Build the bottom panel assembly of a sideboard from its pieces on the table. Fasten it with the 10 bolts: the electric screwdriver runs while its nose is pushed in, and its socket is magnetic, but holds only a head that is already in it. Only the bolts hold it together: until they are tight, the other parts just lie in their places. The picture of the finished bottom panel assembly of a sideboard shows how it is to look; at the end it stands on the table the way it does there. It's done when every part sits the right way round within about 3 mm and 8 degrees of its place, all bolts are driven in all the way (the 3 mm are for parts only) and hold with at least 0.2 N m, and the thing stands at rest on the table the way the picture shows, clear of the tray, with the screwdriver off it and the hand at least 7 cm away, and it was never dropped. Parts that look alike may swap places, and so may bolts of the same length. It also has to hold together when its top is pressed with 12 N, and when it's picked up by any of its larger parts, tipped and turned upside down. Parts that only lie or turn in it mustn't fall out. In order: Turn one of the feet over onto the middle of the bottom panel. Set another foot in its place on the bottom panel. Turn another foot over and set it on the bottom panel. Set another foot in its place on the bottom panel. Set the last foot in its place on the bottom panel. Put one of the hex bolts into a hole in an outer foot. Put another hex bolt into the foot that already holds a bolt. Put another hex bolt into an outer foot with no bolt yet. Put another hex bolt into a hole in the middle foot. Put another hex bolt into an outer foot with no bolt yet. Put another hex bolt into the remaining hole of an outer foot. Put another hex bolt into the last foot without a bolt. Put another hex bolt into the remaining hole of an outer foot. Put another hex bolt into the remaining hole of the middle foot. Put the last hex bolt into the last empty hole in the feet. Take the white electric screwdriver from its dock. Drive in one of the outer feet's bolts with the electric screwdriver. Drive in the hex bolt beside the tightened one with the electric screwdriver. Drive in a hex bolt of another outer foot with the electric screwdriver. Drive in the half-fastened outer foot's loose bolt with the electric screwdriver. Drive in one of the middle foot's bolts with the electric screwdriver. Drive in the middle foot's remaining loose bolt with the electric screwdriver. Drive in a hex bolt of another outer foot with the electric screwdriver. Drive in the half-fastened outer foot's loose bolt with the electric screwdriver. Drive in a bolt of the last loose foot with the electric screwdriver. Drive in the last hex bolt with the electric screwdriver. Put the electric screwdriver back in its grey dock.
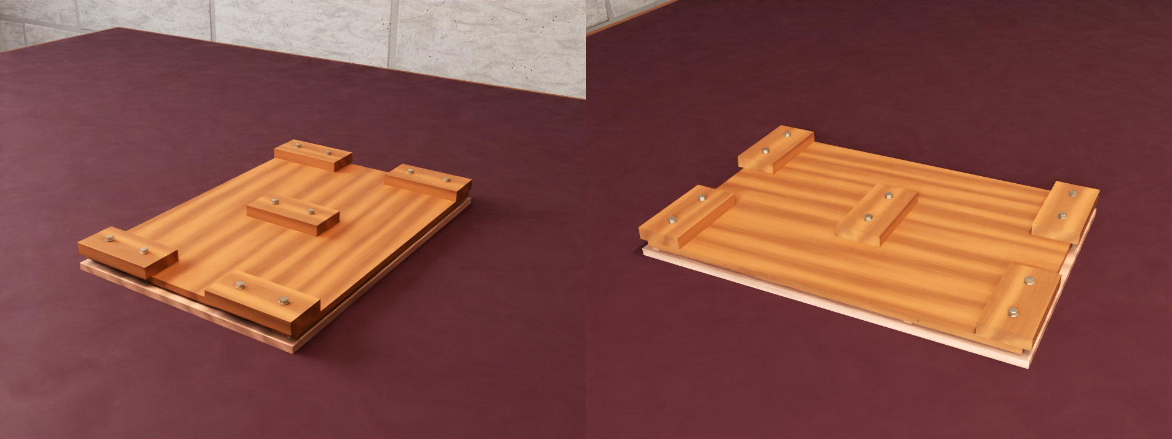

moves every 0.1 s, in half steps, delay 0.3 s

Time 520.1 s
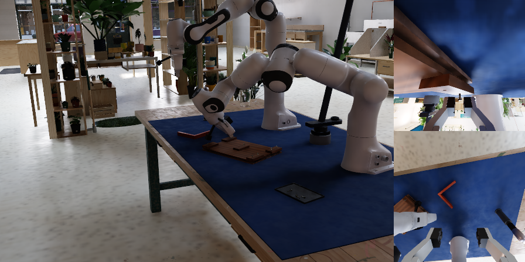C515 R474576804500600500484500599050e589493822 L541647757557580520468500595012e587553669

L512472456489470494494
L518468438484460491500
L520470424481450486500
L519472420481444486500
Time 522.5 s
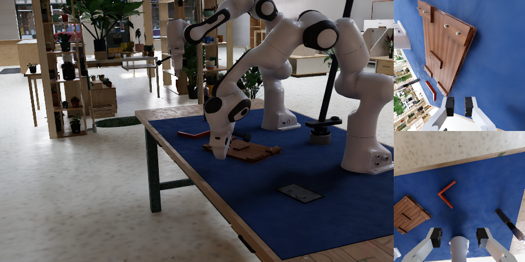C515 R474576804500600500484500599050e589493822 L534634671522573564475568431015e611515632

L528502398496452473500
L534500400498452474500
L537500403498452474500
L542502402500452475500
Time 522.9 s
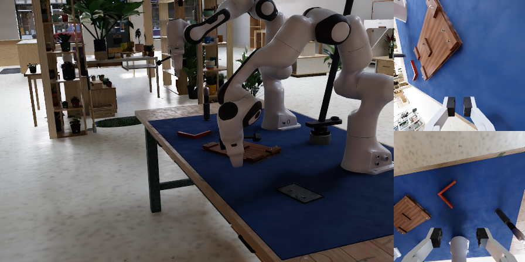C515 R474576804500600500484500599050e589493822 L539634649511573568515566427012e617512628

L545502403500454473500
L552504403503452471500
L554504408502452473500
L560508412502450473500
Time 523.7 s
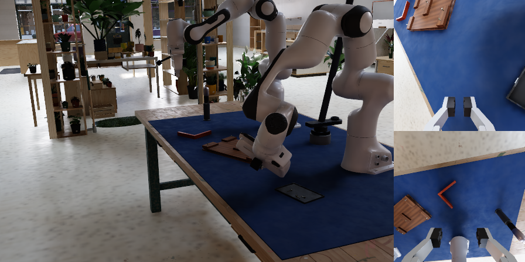C515 R474576804500600500484500599050e589493822 L558635609490572569581546464012e628508620

L573526437509446471500
L575528444509448471500
L570528451511450472500
L559522460509458478500
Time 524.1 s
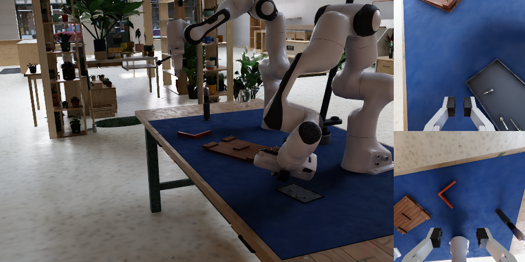C515 R474576804500600500484500599050e589493822 L572639593479571567596527501012e632509616

L550520470508466482500
L533514481504478487500
L520510490502488492500
L510504495501494496500
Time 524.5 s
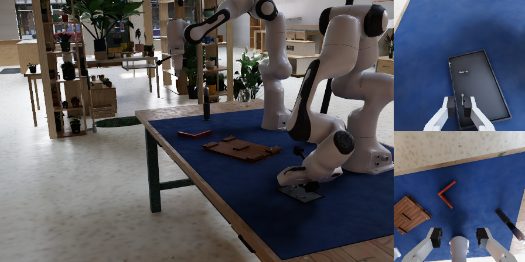C515 R474576804500600500484500599050e589493822 L587644582469571563593507537012e635510611

hold
hold
hold
hold
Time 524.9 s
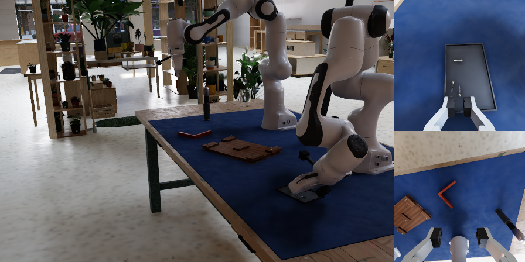C515 R474576804500600500484500599050e589493822 L592646580467572561588499548012e636511610

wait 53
L497506503
L496512507
L494522511
L494524511
L495522509
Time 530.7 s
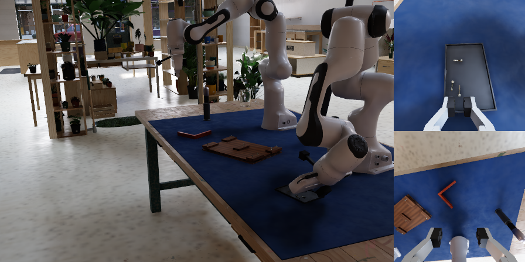C515 R474576804500600500484500599050e589493822 L592647580467572561588500548012e635511610

L497514503
L499508502
hold
L500502500
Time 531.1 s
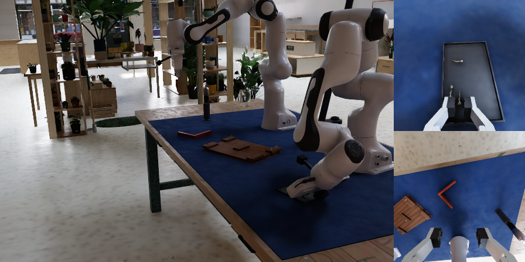C515 R474576804500600500484500599050e589493822 L591651582467572561588499548012e633513608

L500504500
hold
L500504500
hold
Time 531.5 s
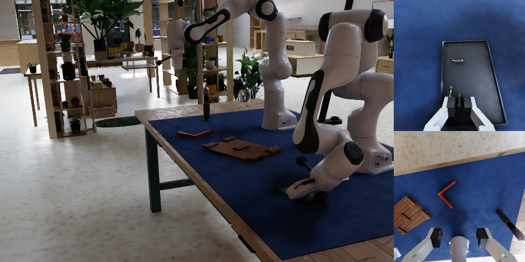C515 R474576804500600500484500599050e589493822 L591652582467572561588499548012e633514607

hold
L502502501500502500488
hold
L500502500500500500500
hold
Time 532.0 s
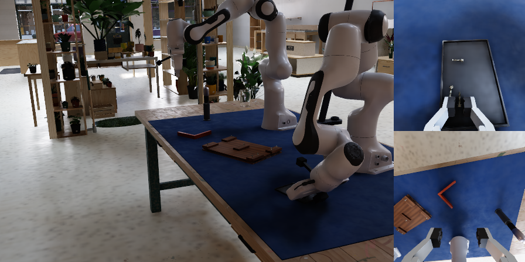C515 R474576804500600500484500599050e589493822 L591653582467572561588499548011e633514607

hold
hold
hold
L502498501
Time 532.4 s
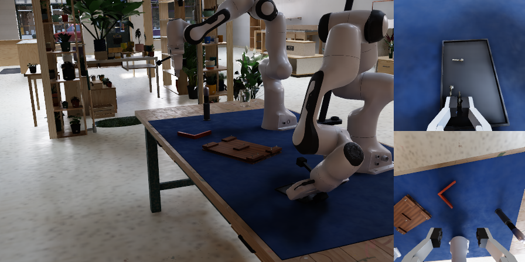C515 R474576804500600500484500599050e589493822 L591653582467572561588500548006e632514607

L502492501
L500482500
L500476500
L500476500
L498482499
L498490499
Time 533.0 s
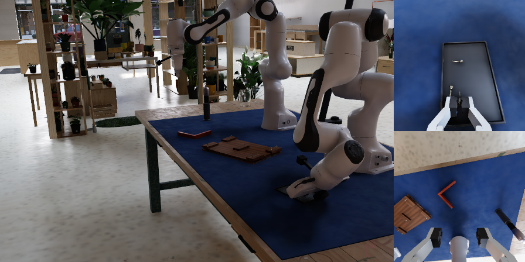C515 R474576804500600500484500599050e589493822 L591651582467572561588500548006e633513608

hold
hold
hold
hold
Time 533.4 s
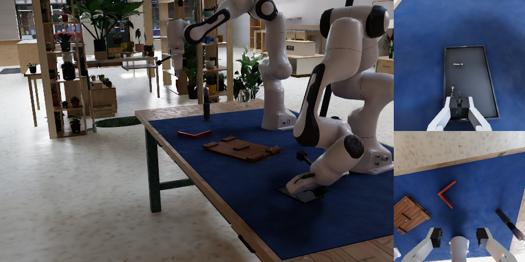C515 R474576804500600500484500599050e589493822 L591647582467572561588500548006e635511610

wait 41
L497498503499502502500
L489494507497506503500
L475488513493514508500
L462484521492522512500
L445476533488530517500
L432470543487538521500
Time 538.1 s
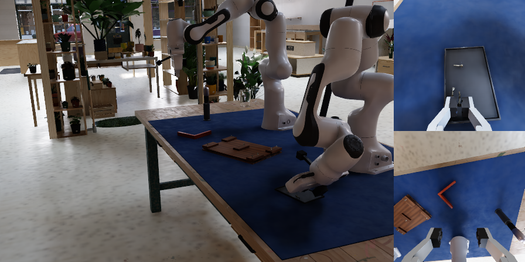C515 R474576804500600500484500599050e589493822 L590647583467572561589501546006e635510610

L422466553484542524500
L422468559486544525500
L423470564485544527500
L426478567488544525500
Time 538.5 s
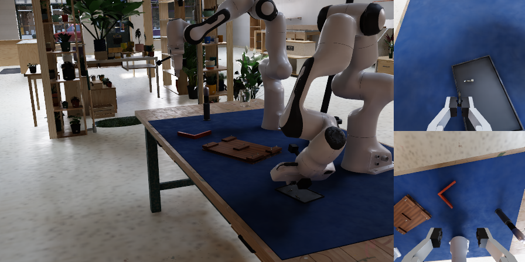C515 R474576804500600500484500599050e589493822 L579642589471573562595515526006e633508615

L427480571488542525500
L430484574490542526500
L435488580490542526500
L440492584490542526500
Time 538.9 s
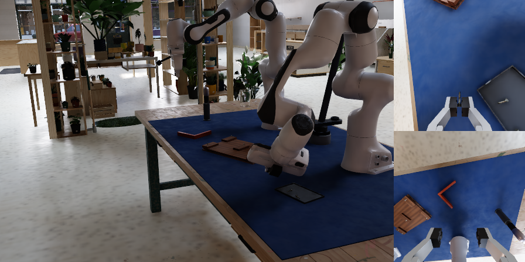C515 R474576804500600500484500599050e589493822 L563636602478575562594534491006e630506621

L443494587490542526500
L446496590492544527500
L449496593492544527500
L453496594491544529500
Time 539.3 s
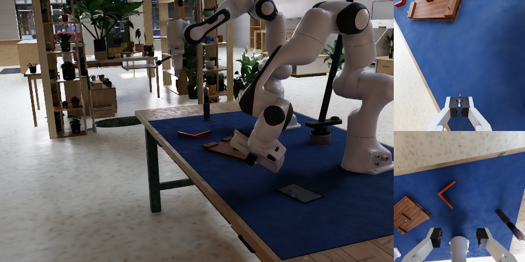C515 R474576804500600500484500599050e589493822 L549634618484577562578549460006e626506626

L457496595493544529500
L459496596493544527500
L465496596493546527500
L473494597495548530500
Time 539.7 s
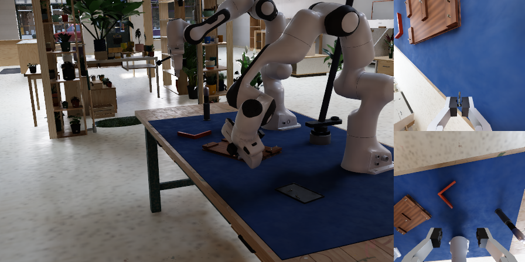C515 R474576804500600500484500599050e589493822 L538633638489578561549558435006e622507631

L482496597497548530500
L490494598497550530500
L499496594496550532500
L507494590498550533500
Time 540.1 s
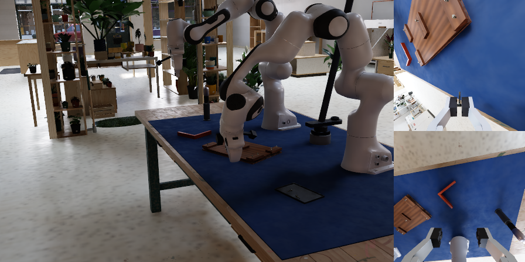C515 R474576804500600500484500599050e589493822 L531632658494579561511561422006e617509635

L512494588499552531500
L515494585499552531500e495502509
L514496582500552532500
L509498578500550532500
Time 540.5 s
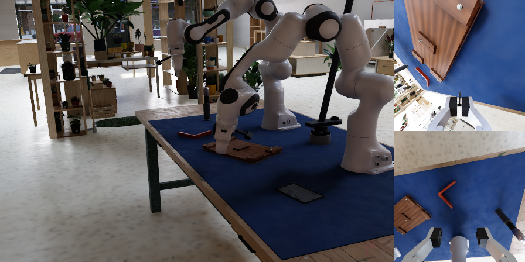C515 R474576804500600500484500599050e589493822 L530631678498580560468557424006e615509639

L498502579501552530500
L488506582503552530500
L477512585503552530500
L466516586504550533500
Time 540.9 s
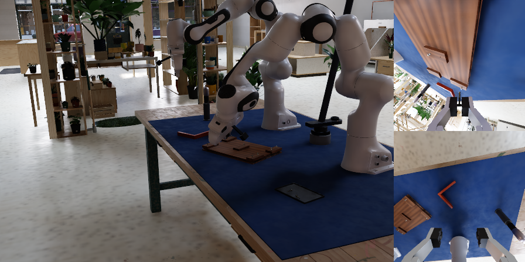C515 R474576804500600500484500599050e589493822 L532630695502580560429543444006e614510641

L463520585505550531500
L461524582505548531500
L464524574506544527500
L470522562505536523500
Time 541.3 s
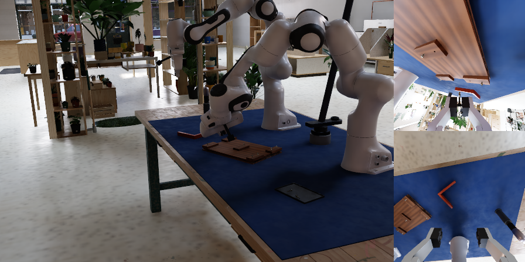C515 R474576804500600500484500599050e589493822 L528632713507580559406525478006e605518644

L476518543505524518500
L485512529503516511500
L491506514502508507500
hold
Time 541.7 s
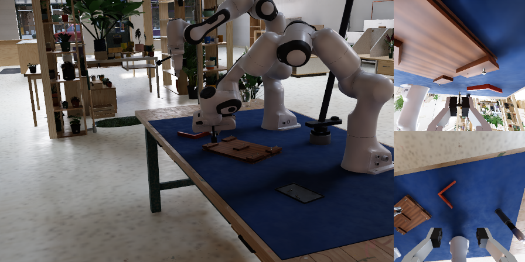C515 R474576804500600500484500599050e589493822 L520637728512580559401506511006e596529648

hold
hold
L500500500
hold
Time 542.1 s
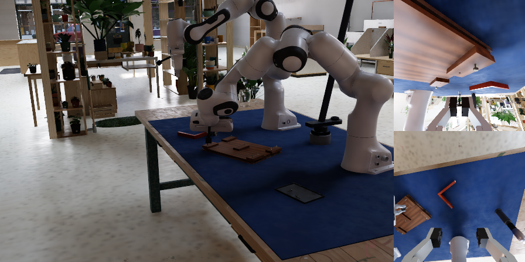C515 R474576804500600500484500599050e589493822 L518639733511580559402500519006e594533650

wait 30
L500502500
L500508500
L500516500
L500526500
L500530500
